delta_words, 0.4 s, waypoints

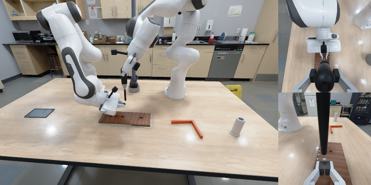R -100 432 670, 97 23 0, 0 0 -100, 2. L -83 225 671, -53 85 2, 5 0 100, 33. Camera 532, -1 46 89, 100 1 0

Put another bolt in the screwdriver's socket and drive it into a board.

R right 0 tipaway 0 close 2 L left 1 down 8 near 1 close 32
